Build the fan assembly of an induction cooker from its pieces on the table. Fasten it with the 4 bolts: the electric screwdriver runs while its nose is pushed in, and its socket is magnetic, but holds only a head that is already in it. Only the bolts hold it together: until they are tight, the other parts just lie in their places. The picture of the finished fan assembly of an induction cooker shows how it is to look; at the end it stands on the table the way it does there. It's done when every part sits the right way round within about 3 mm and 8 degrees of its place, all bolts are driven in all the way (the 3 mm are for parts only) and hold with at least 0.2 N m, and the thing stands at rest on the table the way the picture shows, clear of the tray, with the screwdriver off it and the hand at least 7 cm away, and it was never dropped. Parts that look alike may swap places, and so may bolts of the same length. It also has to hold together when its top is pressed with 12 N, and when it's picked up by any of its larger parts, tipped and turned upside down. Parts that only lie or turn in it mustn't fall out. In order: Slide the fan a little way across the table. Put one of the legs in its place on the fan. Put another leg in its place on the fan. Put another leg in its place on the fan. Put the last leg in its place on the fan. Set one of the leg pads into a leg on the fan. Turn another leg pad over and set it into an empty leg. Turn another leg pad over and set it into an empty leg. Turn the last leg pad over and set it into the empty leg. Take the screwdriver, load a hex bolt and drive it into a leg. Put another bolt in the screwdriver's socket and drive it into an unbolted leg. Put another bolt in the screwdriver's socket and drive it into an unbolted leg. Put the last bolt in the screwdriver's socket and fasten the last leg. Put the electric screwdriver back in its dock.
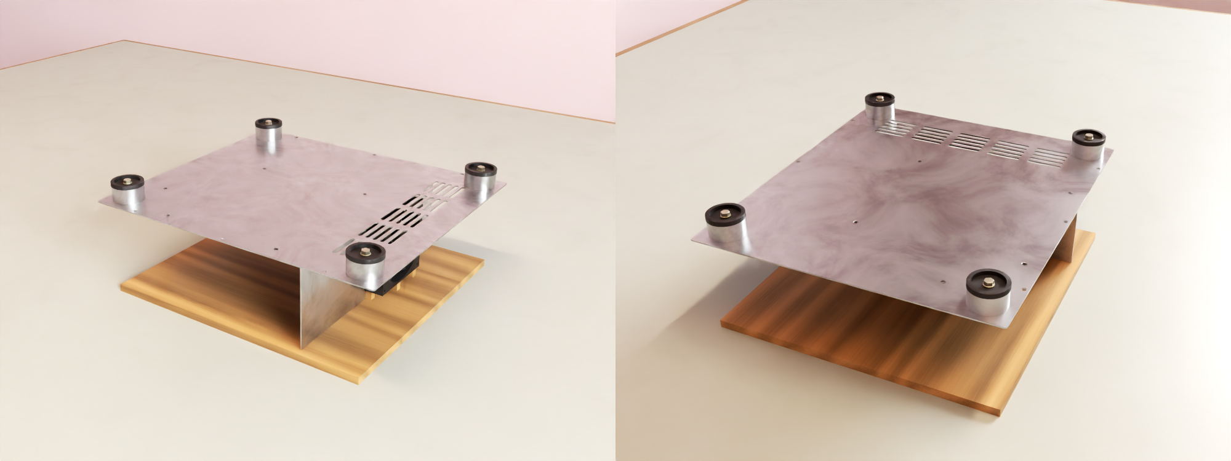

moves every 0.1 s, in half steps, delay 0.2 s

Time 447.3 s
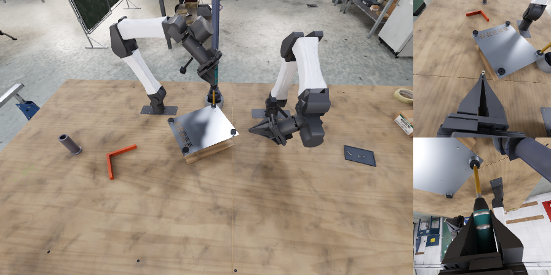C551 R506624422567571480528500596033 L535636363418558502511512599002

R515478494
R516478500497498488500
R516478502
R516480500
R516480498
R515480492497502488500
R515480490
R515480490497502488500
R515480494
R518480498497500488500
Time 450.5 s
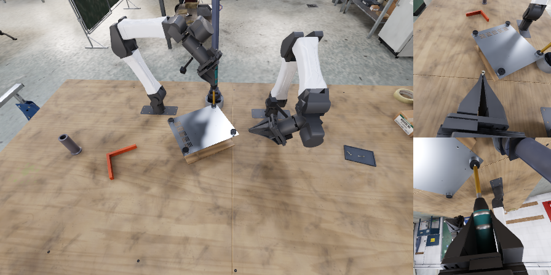C551 R506624422567571481528500596033 L535636363418558502511512599002

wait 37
R518480500
hold
R518480498
R515480492497502488500
R515480490
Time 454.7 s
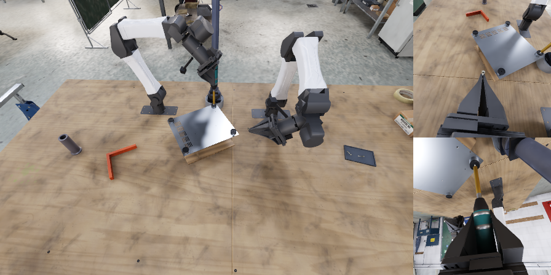C551 R506624422567571480528500596033 L535636363418558502511512599002

R515478490497502488500
R515480494
R516480500497498488500
R516480502
R516480500
R516480498
R513480493497502488500
R513480491
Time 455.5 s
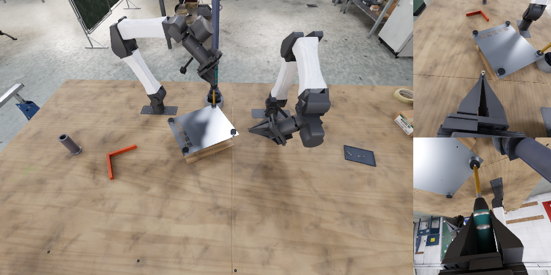C551 R506624422567571480528500596033 L535636363418558502511512599002

R515480490
R515480494
R518480500497500488500
R518480502497498488500
R518480502
R518480496
R515482490497502488500
R515482488
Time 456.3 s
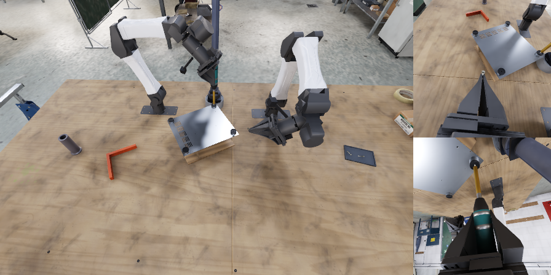C551 R506624422567571480528500596033 L535636363418558502511512599002

R515482488
R513482493
R516482500497498488500
R517482504
R514482502497498488500
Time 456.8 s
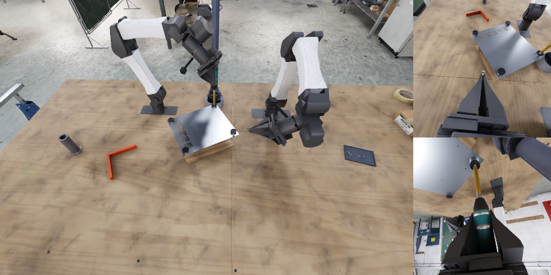C551 R506624422568571481528500596033 L535636363418558502511512599002

R514480498
R513480493497502488500
R513480491
R513480491
R513480494
R514480500497500488500
R516480502497498488500
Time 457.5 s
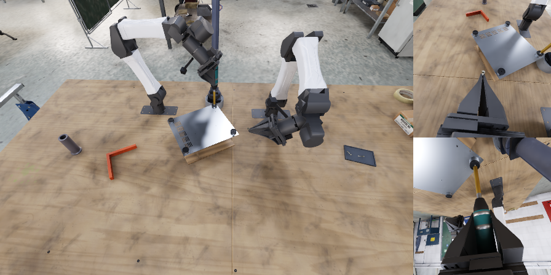C551 R506624422568571480528500596033 L535636363418558502511512599002

R516480500
R516480502
hold
hold
R516480500499498488500
hold
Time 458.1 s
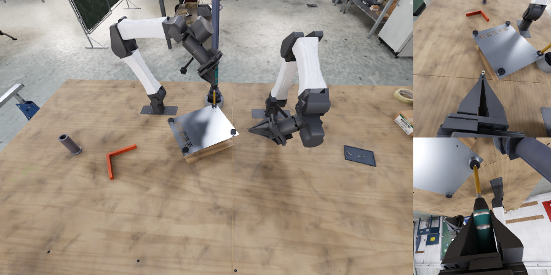C551 R506624422568571480527500596033 L535636363418558502511512599002

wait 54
R512484501499498492500
R498498502500500500500
R485516506503500508500
R471536507504500518500
R457556513507500527500
R441572514510500539500
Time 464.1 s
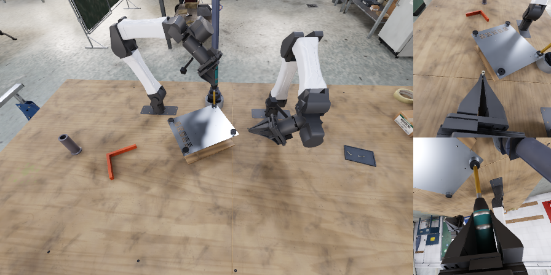C551 R506624422568571480528501596033 L535636363418558502511512599002

R430582518511500545500
R430582520511500547500
R430582518511500545500
hold
hold
